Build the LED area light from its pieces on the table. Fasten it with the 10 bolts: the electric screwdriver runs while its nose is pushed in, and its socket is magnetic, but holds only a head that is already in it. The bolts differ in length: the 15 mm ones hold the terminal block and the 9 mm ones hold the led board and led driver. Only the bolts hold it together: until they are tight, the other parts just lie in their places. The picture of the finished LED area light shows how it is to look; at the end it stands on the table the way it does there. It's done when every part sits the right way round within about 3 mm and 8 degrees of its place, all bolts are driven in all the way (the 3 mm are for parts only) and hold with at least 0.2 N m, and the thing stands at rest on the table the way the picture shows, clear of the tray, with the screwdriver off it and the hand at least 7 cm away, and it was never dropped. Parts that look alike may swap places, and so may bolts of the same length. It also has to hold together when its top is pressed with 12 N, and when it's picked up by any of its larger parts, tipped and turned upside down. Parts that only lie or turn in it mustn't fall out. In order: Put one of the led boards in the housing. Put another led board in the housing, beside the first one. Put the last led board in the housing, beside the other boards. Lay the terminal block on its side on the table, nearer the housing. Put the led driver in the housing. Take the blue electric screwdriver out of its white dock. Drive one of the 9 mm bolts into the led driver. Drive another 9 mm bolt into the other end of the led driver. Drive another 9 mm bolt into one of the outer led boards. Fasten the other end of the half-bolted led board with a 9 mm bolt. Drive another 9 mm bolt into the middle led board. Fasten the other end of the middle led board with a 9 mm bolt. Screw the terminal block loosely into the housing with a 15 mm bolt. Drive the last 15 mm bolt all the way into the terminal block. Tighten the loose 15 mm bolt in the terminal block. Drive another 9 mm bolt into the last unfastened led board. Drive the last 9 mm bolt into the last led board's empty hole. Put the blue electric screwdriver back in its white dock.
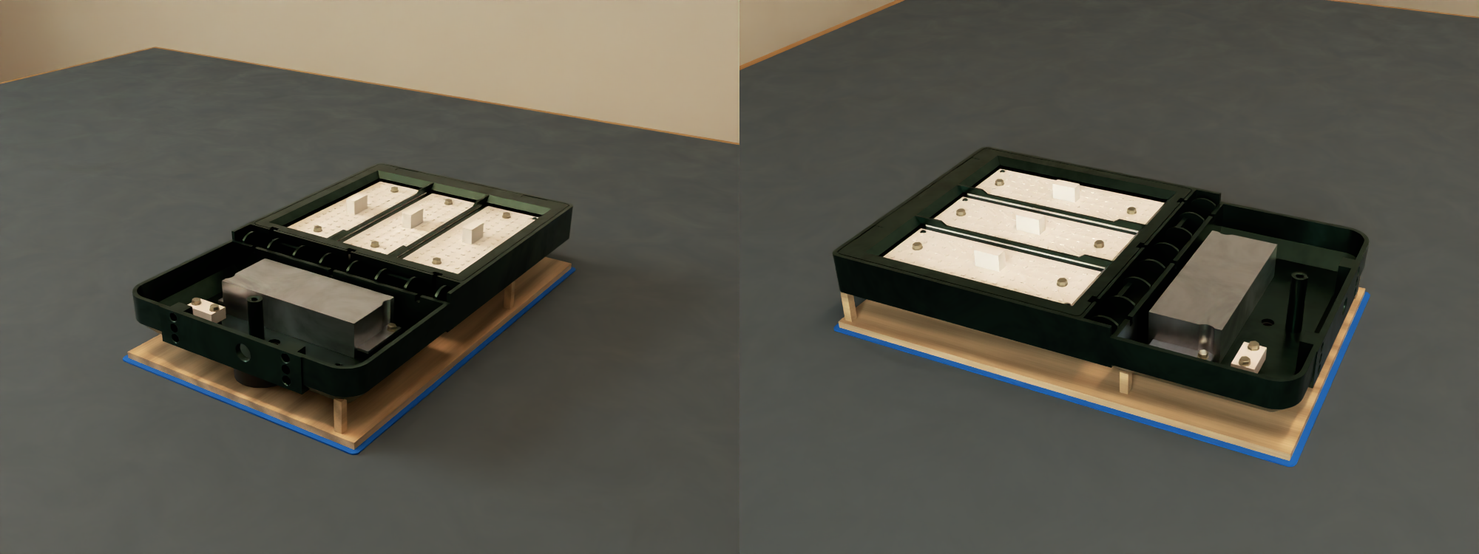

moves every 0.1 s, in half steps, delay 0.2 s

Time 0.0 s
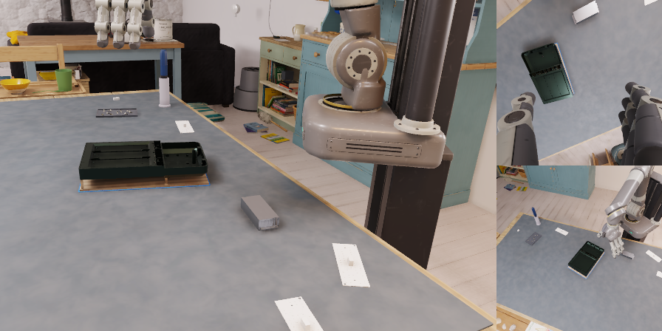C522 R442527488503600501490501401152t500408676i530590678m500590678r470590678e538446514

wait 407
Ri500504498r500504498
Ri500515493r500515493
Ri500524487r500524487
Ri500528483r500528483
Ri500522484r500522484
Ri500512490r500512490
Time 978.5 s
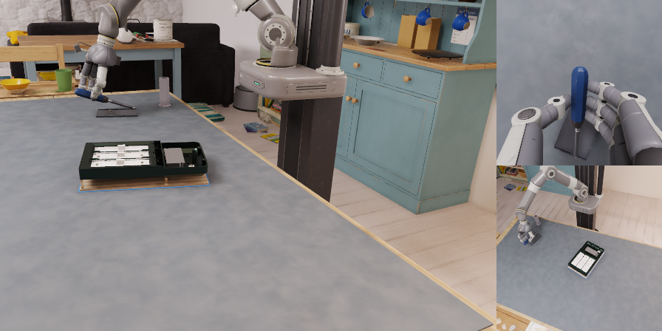C522 R367600655475593474443508582021t500476676i530520678m500520678r470520677e457471655

R540474412483470493500
R544472411481470493500
R545472409479470494500
R545474413479470494500
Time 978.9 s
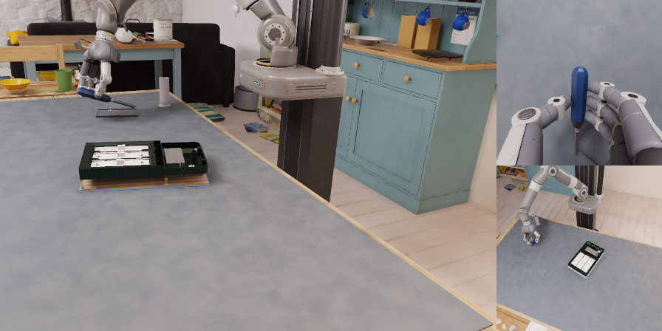C522 R376594636488590459427519566021t500476676i530520678m500520678r470521677e460468655

R545474415480470496500
R548474416476470497500
R548474418474470497500
R549476420475472499500
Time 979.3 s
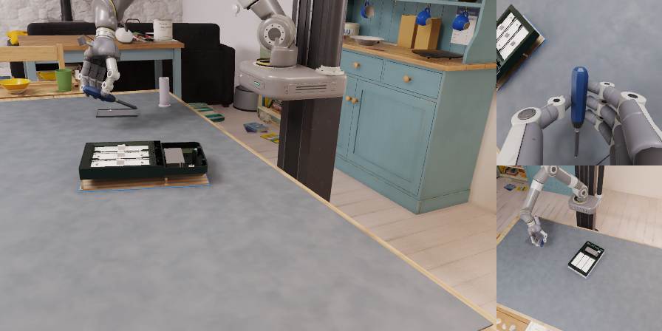C522 R386589616501583445415530543021t500476676i530520678m500520678r470521677e461467656

R550476418473472500500e495508516
R553474419471472500500
R550472424471474500500
R551472426469476501500
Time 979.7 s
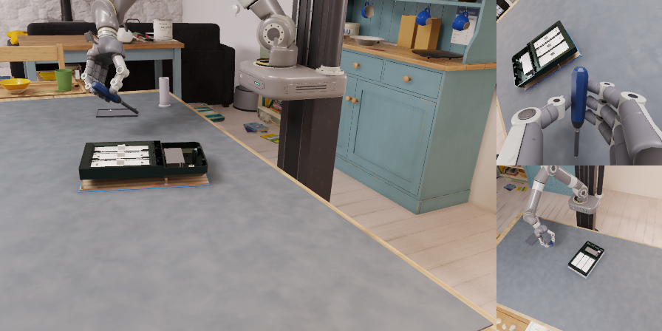C522 R398584597516571431408536517021t500476676i530520678m500520678r470521677e460469659

R547474429468476504500
R545476434468478505500
R544478432468480504500
R544478432468482505500
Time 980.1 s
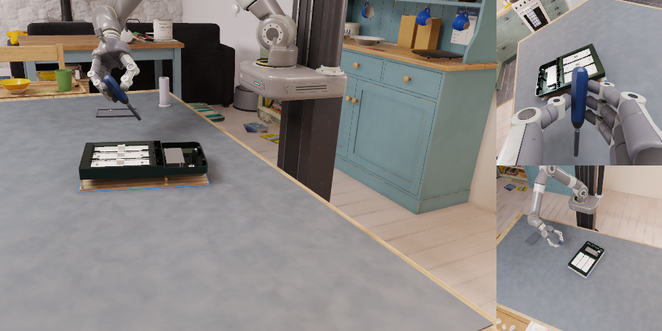C522 R408578581528554421407535491021t500476676i530520678m500520678r470521677e457472661

R541478435466484506500
R539476442466486506500
R536474447466488506500
R534474448466490506500
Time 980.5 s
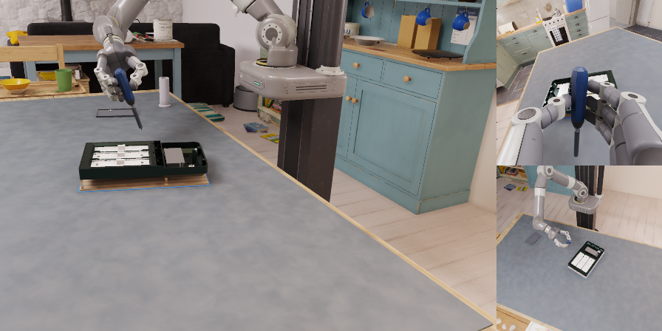C522 R418573566537535414408526471021t500476676i530520678m500520678r470521677e452478664

R535478450465492509500
R530482453467494508500
R524486463470496505500
R518492471476498505500
